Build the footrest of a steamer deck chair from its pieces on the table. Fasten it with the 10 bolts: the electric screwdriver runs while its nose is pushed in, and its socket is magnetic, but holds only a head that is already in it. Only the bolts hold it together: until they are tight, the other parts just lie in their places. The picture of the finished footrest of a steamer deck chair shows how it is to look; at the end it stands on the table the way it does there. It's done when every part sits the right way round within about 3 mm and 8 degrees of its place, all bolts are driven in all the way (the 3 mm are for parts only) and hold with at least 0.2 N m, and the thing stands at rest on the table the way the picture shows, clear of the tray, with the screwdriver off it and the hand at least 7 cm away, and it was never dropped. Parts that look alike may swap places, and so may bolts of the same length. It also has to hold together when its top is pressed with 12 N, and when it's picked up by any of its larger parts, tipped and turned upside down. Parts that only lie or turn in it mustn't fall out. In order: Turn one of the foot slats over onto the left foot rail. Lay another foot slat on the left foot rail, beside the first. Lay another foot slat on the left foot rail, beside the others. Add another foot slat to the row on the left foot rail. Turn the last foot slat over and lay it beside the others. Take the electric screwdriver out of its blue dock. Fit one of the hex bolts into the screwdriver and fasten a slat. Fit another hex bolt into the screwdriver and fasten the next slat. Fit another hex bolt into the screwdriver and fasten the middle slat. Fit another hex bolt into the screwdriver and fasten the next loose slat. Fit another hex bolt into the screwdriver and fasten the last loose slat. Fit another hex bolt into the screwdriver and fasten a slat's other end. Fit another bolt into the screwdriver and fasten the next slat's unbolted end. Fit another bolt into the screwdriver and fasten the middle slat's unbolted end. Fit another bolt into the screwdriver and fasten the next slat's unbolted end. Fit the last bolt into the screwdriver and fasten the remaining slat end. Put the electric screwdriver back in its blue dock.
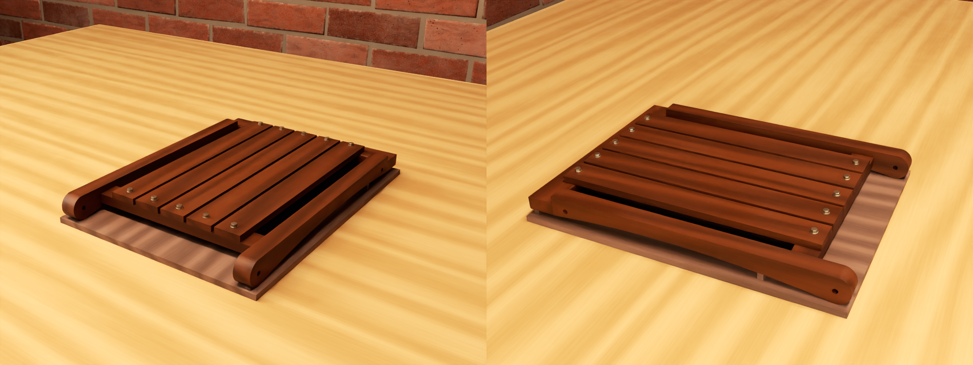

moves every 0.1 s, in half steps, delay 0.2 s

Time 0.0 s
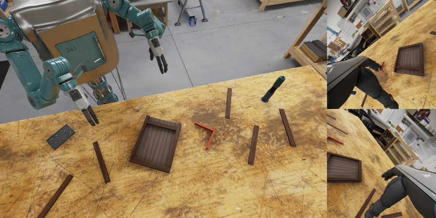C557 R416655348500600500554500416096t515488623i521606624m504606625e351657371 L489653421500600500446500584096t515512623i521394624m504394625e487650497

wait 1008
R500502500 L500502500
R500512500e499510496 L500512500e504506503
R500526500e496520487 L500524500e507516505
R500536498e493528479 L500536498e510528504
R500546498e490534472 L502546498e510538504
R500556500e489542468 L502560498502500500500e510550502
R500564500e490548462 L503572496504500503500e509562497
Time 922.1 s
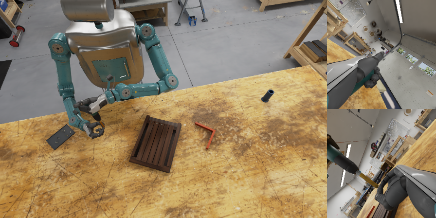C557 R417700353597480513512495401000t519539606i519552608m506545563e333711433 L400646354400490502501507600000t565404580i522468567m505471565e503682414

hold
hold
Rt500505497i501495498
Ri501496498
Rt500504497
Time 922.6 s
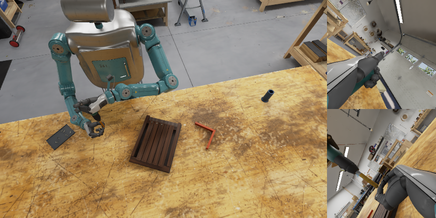C557 R417700353597480511510495401000t519539606i519552608m506545563e333711434 L400646354400490502501507600000t565404580i522468567m505471565e503682414

R500504500t500504498i500497499
R500510502t500503498m500500501
R500510502i500498499
Rm500500502
R500502500
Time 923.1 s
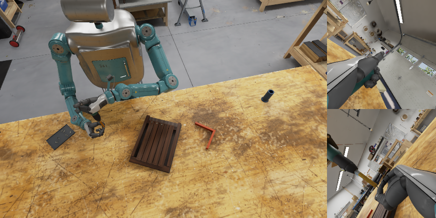C557 R417702353597480511510495401000t519539606i519552608m506545564e334712434 L400646354400490502501507600000t565404580i522468567m505471565e503682414

Rm500500502
Rt499503498
Rt499502499
Rt500501500i500499500m500500499
Rt501499500i500501500
R500500500t501498500i500502500
Rt501497500i500503500
Rt500494500i499508500m500500502
Rt499496500m500499506
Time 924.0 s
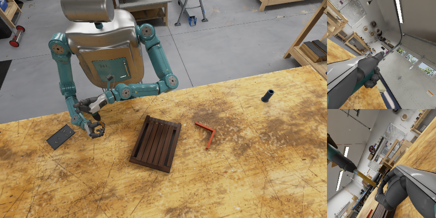C557 R417702353597480511510495401000t519538607i519553608m506545565e334712434 L400646354400490502501507600000t565404580i522468567m505471565e503682414

Rt498499500i499504500m500500506
Rm500500506
Rm500500502
Rm500500502
Rm500500502
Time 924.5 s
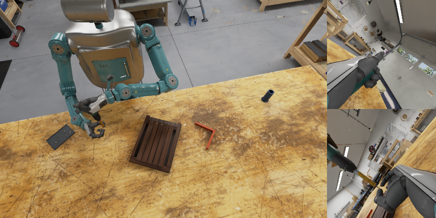C557 R417702353597480511510495401002t518534607i518560608m506544572e334712434 L400646354400490502501507600000t565404580i522468567m505471565e503682414

hold
hold
hold
hold
hold
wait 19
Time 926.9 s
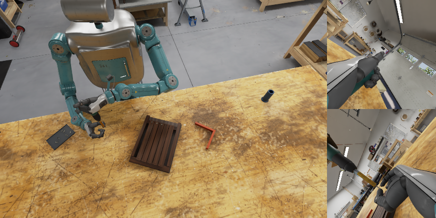C557 R417702353597480511510495401002t517535607i518560608m507544574e334712434 L400646354400490502501507600000t565404580i522468567m505471565e503682414

hold
hold
hold
hold
hold
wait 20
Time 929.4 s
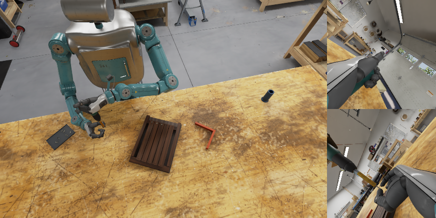C557 R417702353597480511510495401002t517535607i518560608m507544574e334712434 L400646354400490502501507600000t565404580i522468567m505471565e503682414

hold
hold
hold
hold
hold
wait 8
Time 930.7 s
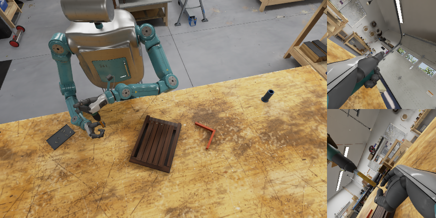C557 R417702353597480511510495401002t517535607i518560608m507544574e334712434 L400646354400490502501507600000t565404580i522468567m505471565e503682414

hold
hold
hold
hold
hold
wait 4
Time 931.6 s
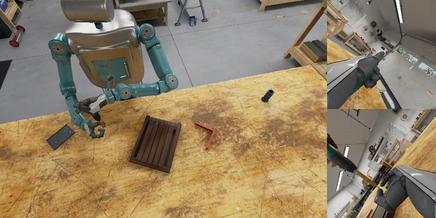C557 R417702353597480511510495401002t517535607i518560608m507544574e334712434 L400646354400490502501507600000t565404580i522468567m505471565e503682414

hold
hold
hold
hold
hold
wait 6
